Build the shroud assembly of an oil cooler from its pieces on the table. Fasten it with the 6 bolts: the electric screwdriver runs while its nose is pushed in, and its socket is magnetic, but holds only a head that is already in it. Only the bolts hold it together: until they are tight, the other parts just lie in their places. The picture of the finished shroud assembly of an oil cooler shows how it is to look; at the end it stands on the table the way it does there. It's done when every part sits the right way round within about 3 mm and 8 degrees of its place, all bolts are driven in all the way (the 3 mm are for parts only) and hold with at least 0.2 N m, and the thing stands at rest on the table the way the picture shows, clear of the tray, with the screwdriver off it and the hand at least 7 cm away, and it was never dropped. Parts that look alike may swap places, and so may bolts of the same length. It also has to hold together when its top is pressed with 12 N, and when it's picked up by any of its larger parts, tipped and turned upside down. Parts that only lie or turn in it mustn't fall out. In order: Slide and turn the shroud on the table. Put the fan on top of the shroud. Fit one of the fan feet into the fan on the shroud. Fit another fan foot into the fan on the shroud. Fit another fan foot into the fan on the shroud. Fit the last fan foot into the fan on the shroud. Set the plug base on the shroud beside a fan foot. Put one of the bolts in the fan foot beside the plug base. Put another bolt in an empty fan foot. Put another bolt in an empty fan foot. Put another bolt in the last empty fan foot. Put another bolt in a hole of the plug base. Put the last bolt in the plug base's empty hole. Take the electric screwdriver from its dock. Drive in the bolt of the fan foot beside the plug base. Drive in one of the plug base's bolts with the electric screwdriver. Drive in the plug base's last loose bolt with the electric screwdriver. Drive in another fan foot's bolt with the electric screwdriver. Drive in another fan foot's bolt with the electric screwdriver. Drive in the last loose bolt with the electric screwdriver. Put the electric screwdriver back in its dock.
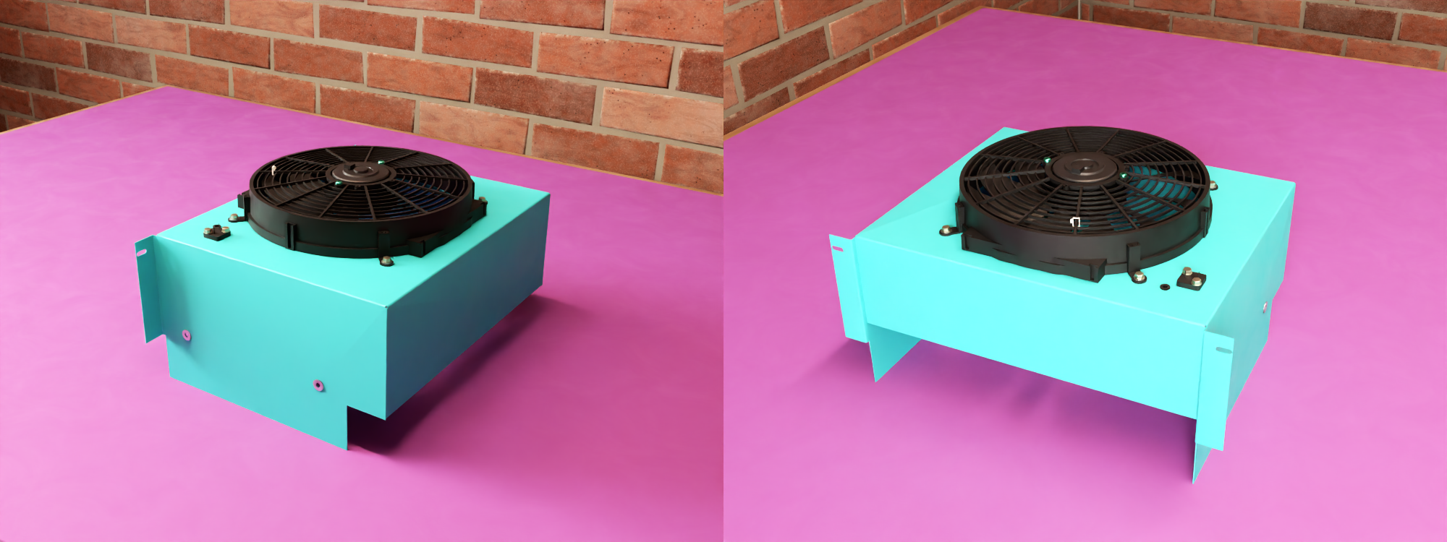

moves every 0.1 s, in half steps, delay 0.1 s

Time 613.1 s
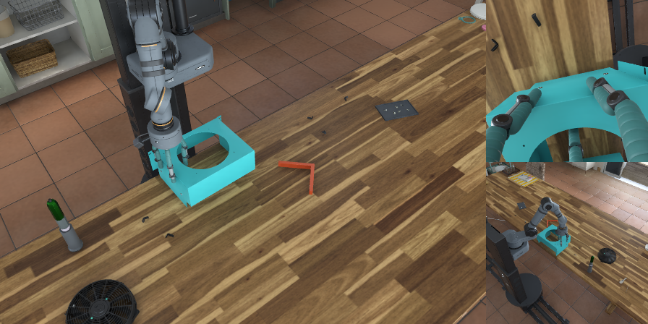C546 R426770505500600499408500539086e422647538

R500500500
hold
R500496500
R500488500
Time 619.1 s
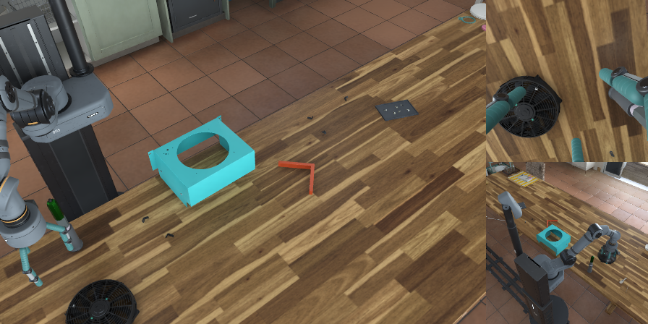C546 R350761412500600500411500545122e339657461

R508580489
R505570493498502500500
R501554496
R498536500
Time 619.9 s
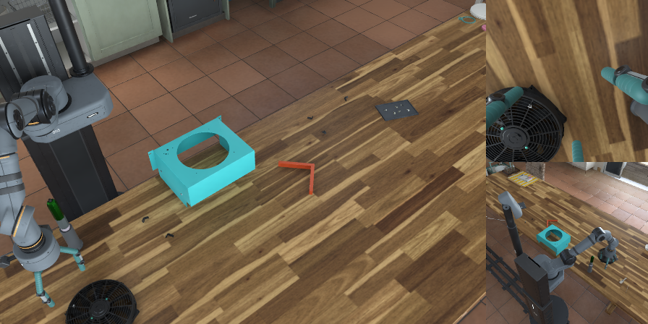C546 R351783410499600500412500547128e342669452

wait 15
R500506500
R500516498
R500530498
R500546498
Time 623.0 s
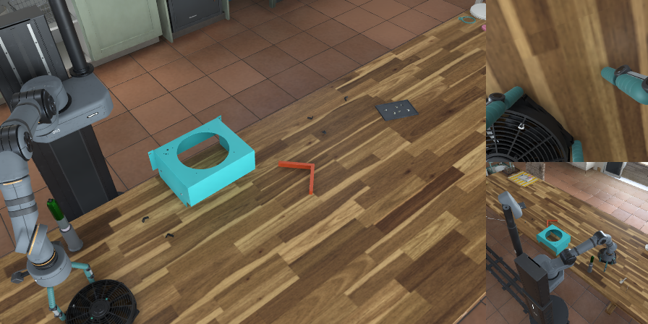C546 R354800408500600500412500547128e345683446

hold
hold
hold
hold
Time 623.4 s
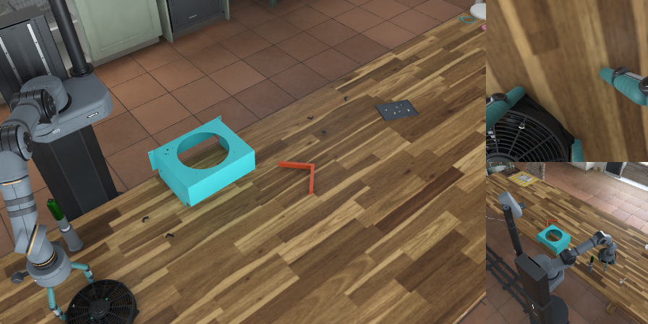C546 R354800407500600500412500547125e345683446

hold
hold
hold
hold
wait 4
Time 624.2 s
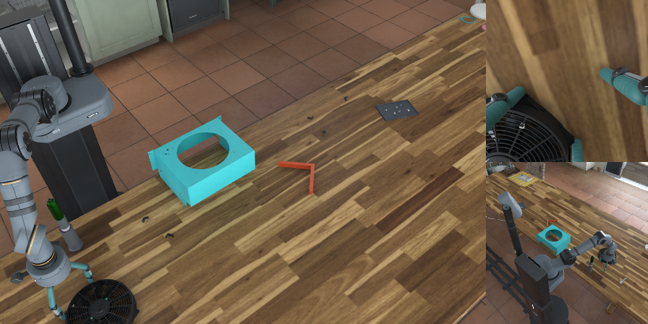C546 R354800408501600500412501547124e345682446

hold
hold
hold
hold
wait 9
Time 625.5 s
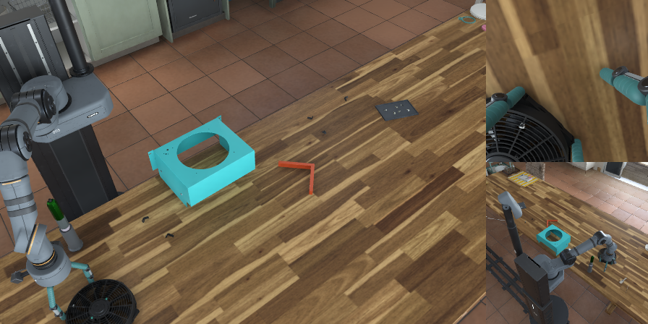C546 R354800408500600500412501547124e345682446

hold
hold
hold
hold
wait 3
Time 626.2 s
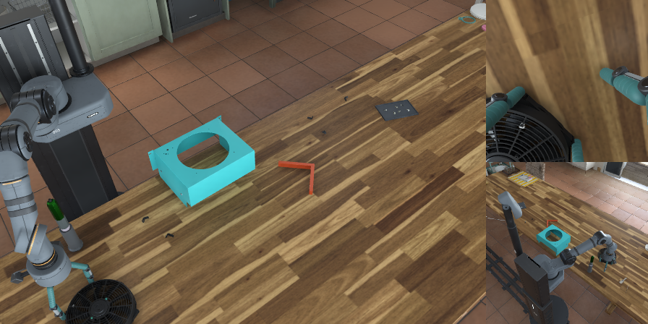C546 R354800408500600500412500547124e345682446

hold
hold
hold
hold
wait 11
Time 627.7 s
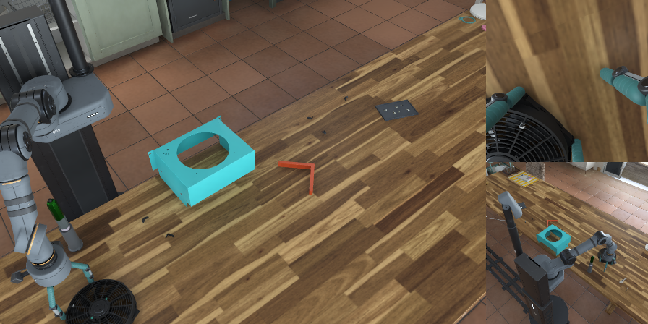C546 R354800408501600499412501547124e345682446

hold
hold
hold
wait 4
R500494500
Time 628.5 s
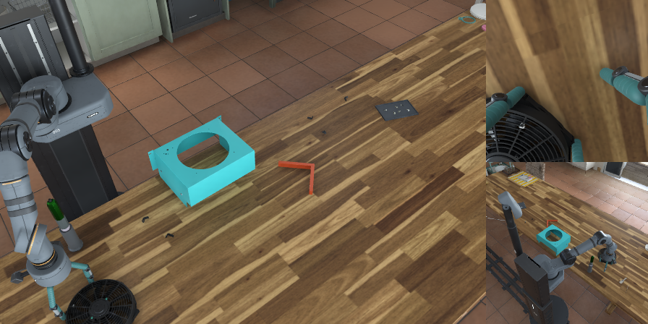C546 R354800408500600500412501547124e345682446

R500486500
R502470498
R505454497
R507442497
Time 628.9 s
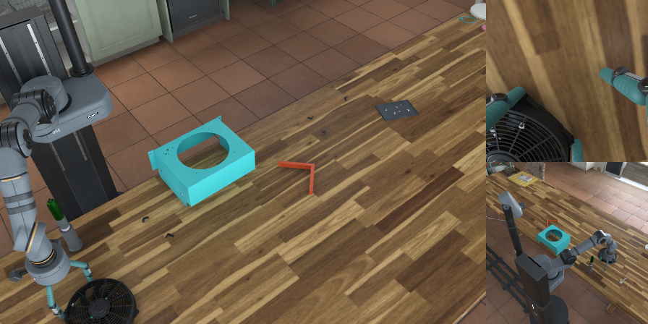C546 R354796407499600500412499547124e345680447

R507436495
R509434493
R511434494500502500500
R513434492
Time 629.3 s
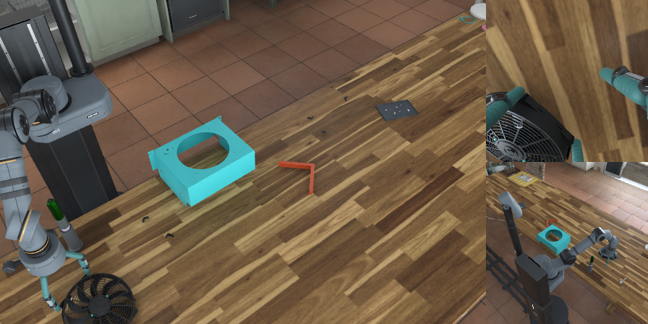C546 R356782406500600500412499547125e345673451

R516434490
R516436490
R520438489
R526440486
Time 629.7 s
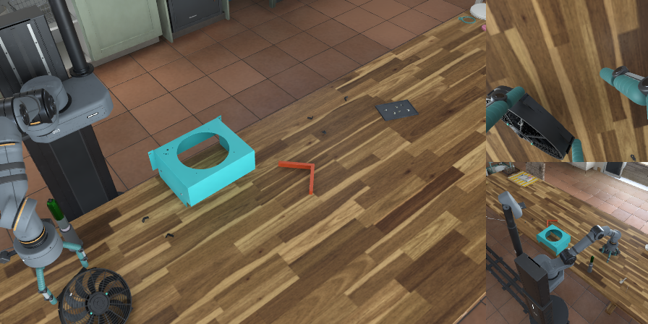C546 R359768404499600501412499547125e346668454

R529444484
R526446486
R520444489
R509444493498500498500
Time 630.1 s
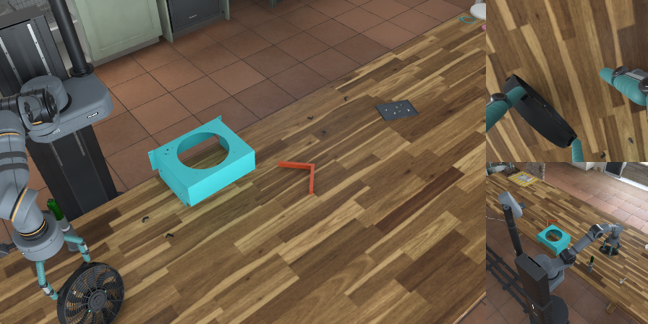C546 R365756401499600501412498547125e348667455

R502450498
R500462500
R502476500
R500488500
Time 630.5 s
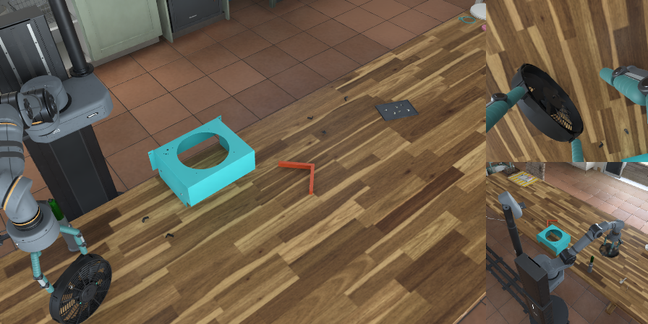C546 R366746401499600500412499547124e348665456

R500496500
hold
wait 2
R500490500
R500476500e500478502
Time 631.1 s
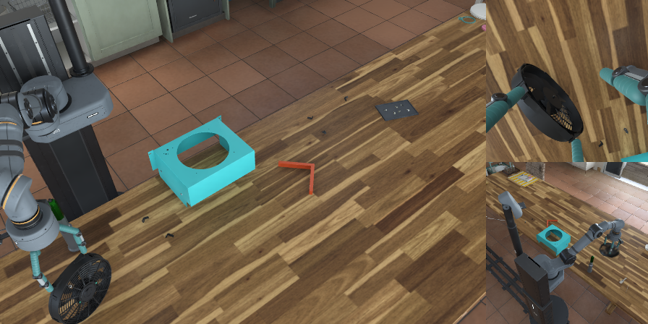C546 R366746401499600500412499547124e348665457

R500460498e500458502
R500450500e500446500
R500444500e500440500
R502438500e498434500
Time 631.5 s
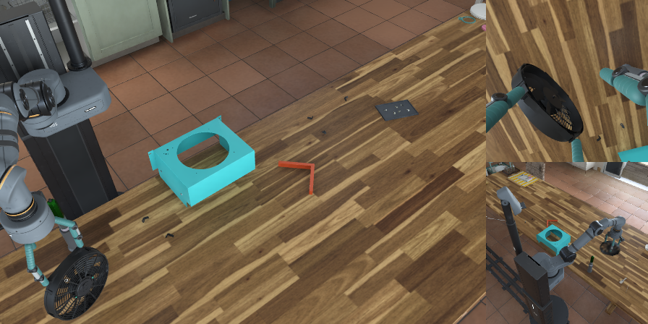C546 R366737401499600500412499547124e348658457

R502438500e498432498
R500444500e499434496
R500454498e499440494
R500468498e501452494
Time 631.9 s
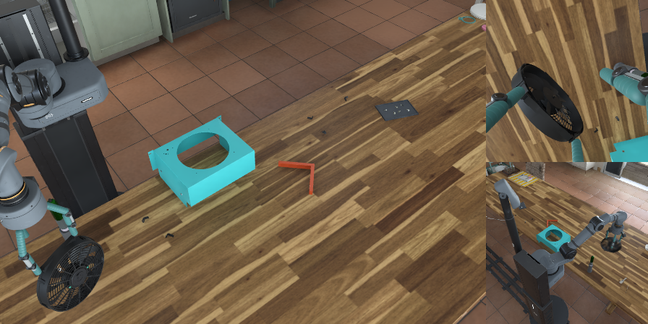C546 R366724401499600500412500547124e348647457

Re501470496
hold
hold
hold
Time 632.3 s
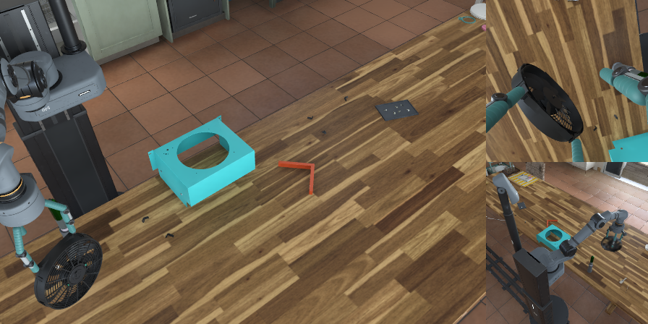C546 R366722401499600500412499547124e349641457

R500494500
hold
R505494505
R512492512
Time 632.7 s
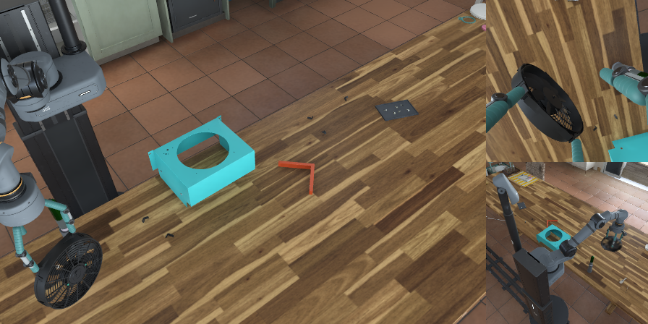C546 R366722401499600500412499548124e349642457

R524490528498502498500
R534488544498506498500
R545486560500506500500
R554488567502506500500
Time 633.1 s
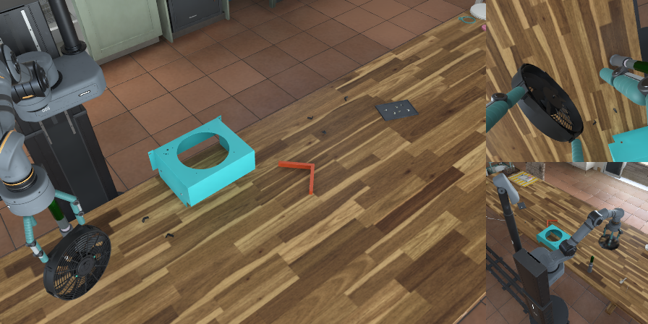C546 R372720408500600499414500550124e351636462

R558490570502508498500
R556490571500508498500
R556488571500506498500
R556486571502506498500
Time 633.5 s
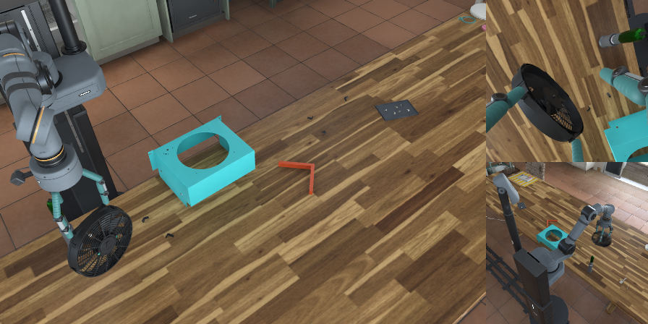C546 R384719423500600499416500555124e357629472

R556490569502508500500
R556494569500508500500
R554492569500508498500
R554488571500508498500
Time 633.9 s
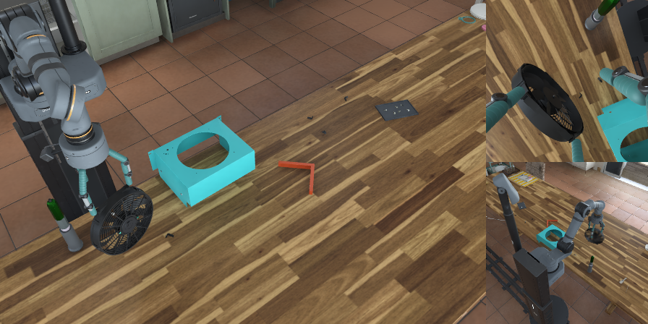C546 R397717439499600499420500560124e363624483

R554488569500506498500
R556490569500506498500
R556490567500508498500
R556488569500508500500
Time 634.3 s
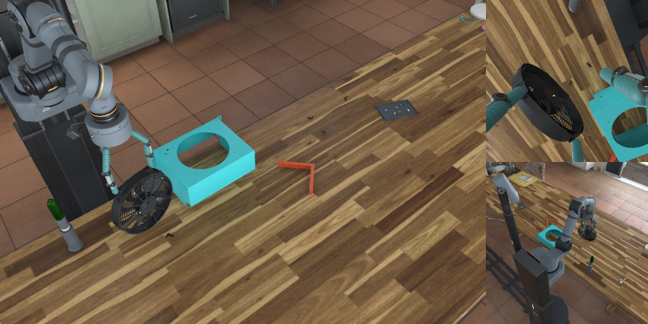C546 R409716454500600500424500565124e369621492

R556488569500506500500
R556486569500506498500
R556488571500508498500
R556490571500508498500
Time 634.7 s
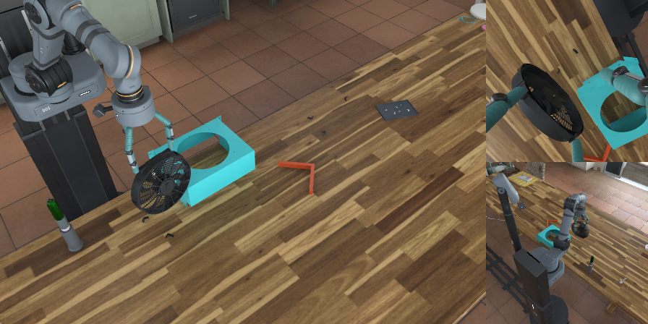C546 R421713470499600500428500569124e375621501

R556490569500506498500
R556490569500506498500
R556488569498506498500
R556488571498508498500
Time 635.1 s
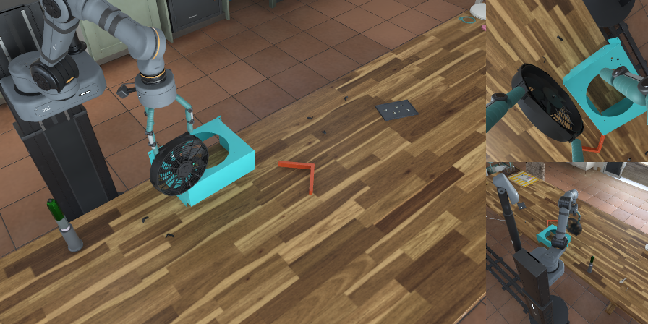C546 R433712485499600500432499573124e382621509

R558490570500508498500
R560492570500506498500
R560490570500506498500
R556488569499508496500
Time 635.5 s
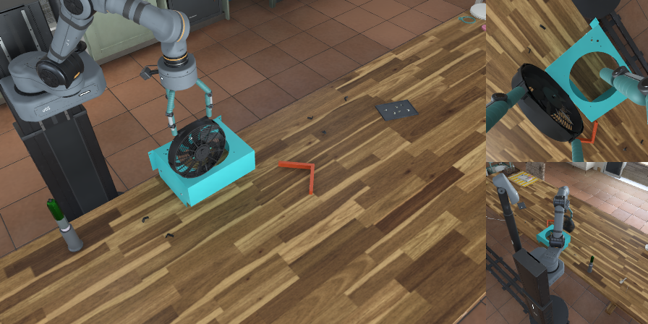C546 R446710501499600500437499577124e391624517

R549496562499508496500
R538508553
R523520532500502498500
R510526512
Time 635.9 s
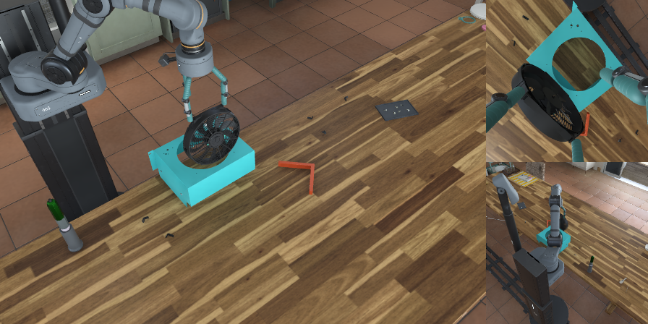C546 R456711514500600500440500580124e399627524

R502522500
R498514500
R498506500
hold
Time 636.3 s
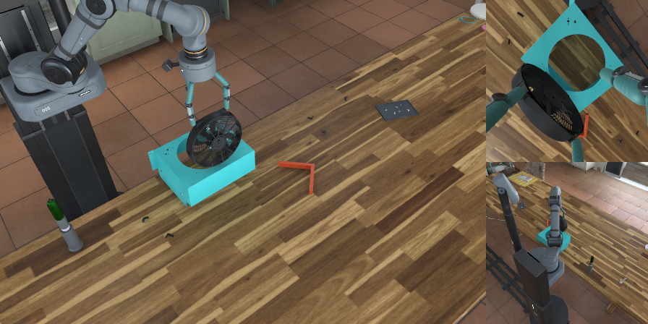C546 R457716514500600500441500580124e400628525

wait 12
R500498500
R502500498
R505500495
R508504489
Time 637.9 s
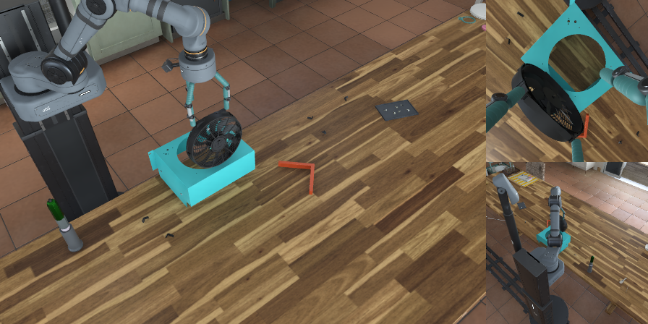C546 R457716514500600500440500580124e401628524

R512508486
R515510480498500500500
R518512476
R517512480
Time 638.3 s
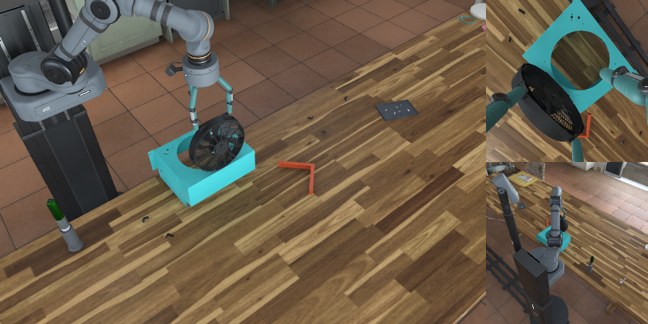C546 R459718511499600500440500580124e404631523

R513510484
R508504489
R505504495
hold
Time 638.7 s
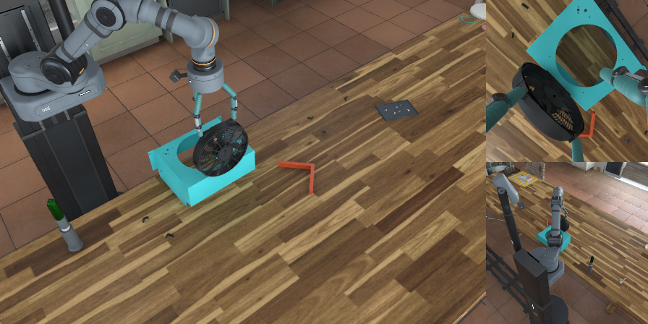C546 R462720507500600500440500580124e406634521

hold
R500502500500498500500
hold
hold
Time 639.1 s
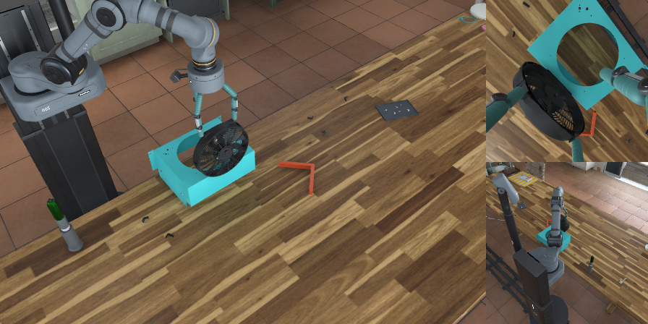C546 R462720507500600499440501580124e407635521

hold
R502506502
R502508502
R500500500
R500500500
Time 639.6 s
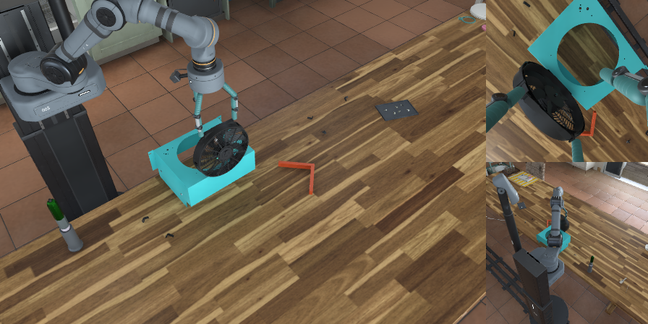C546 R462721507500600499440501580124e407635521

hold
hold
hold
hold
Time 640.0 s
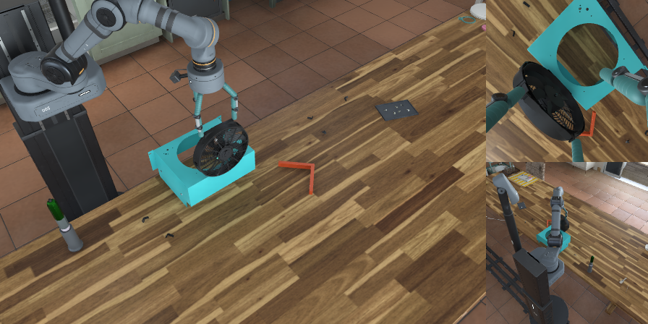C546 R462720507500600499440501580124e406635521

hold
R499502506
R495504509
R487506520
R479506531
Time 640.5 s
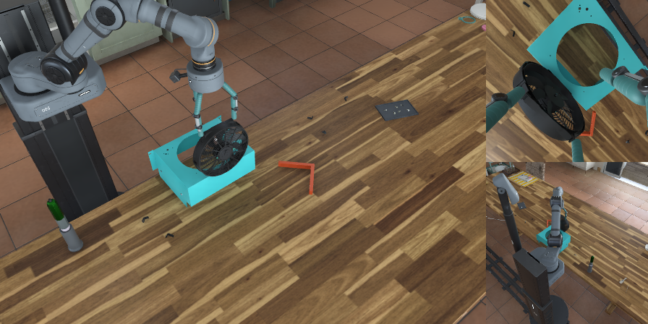C546 R462721508501600499440502580124e406634521

R471508540
R467512543
R465514545
R464516547
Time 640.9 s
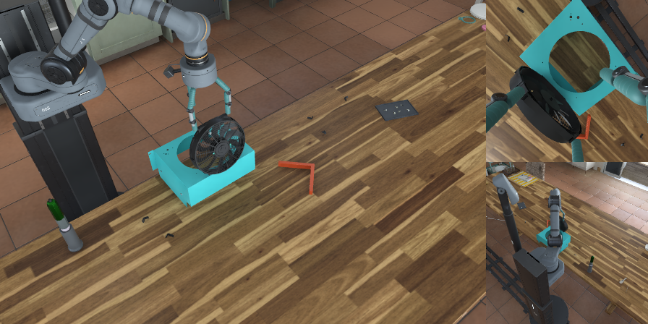C546 R456721515502600498440502580124e401628525

R467520545
R469522546
R469524544
R471524540
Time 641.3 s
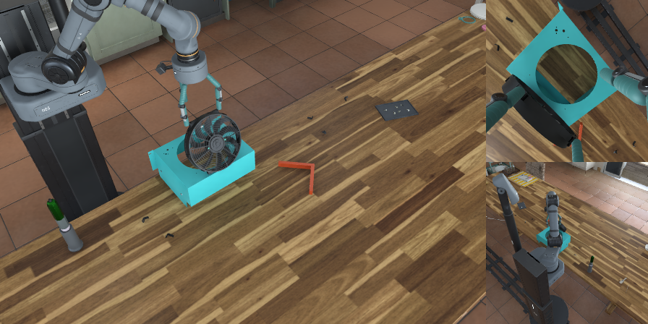C546 R449725525501600499440502580124e396624530

R472526538
R470528538
R472534536
R477538533
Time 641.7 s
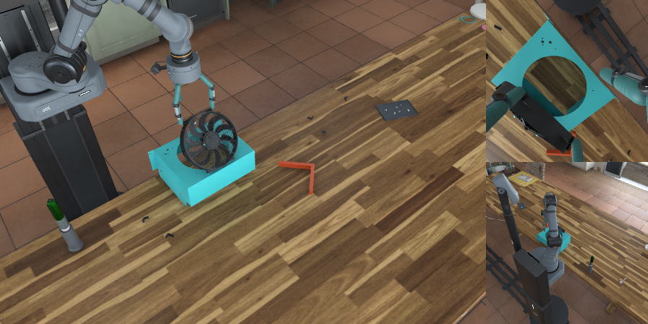C546 R443731534501600499440501580124e395623534

R479540531
R480542527
R480544525
R482546524
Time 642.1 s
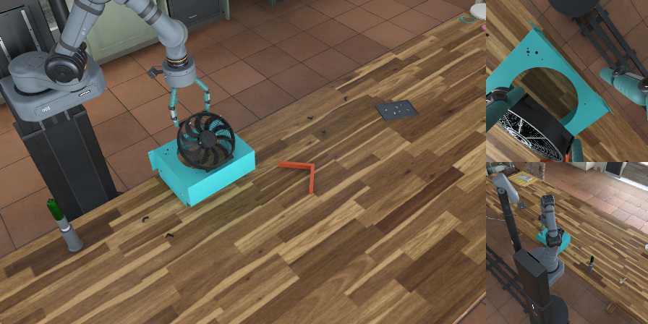C546 R438740541501600499440501580124e397624538

R484548522
R485550520
R488540514
R493530509
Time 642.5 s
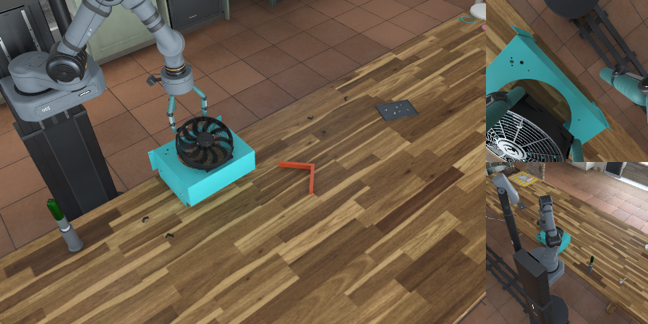C546 R434751546501600499440501580124e402628542

R495524507
R495524507
R497524506
R495526505
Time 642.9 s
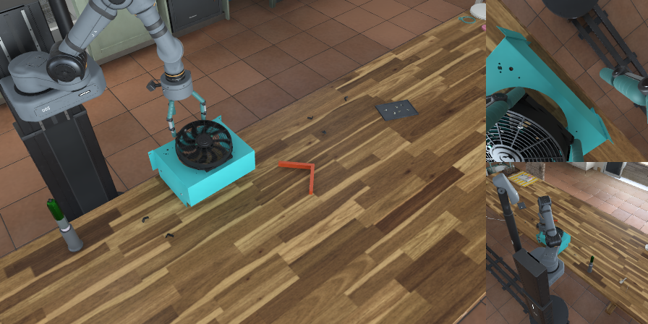C546 R433758547501600499440501580124e406631544

R495526503
R497524504
R499522504
R499518504
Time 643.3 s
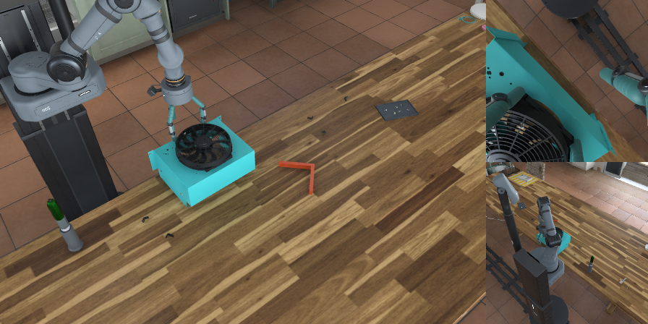C546 R432763548500600499440501580124e409635545

R500512502
R500506500
hold
hold
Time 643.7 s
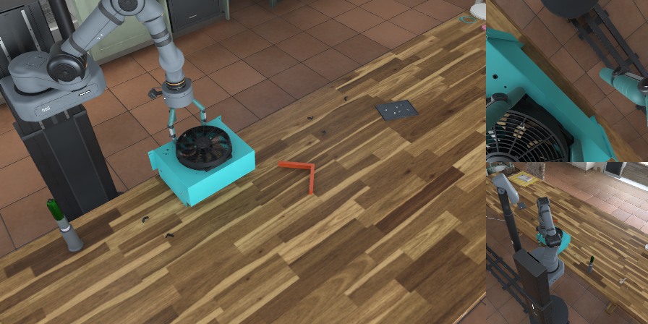C546 R432766548500600499440501580124e411637545

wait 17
R500504500
R498504500
R496504499
hold
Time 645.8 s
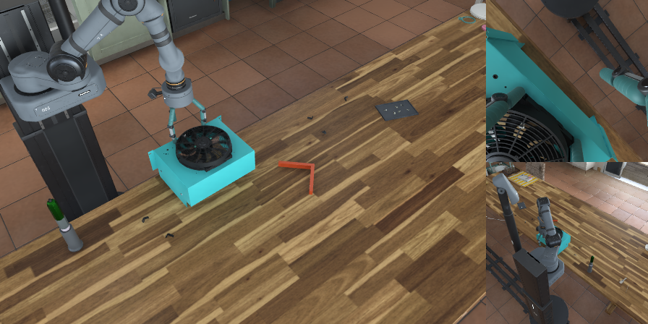C546 R432766548500600499440501580124e411637545

hold
R498502500502502500500
hold
hold
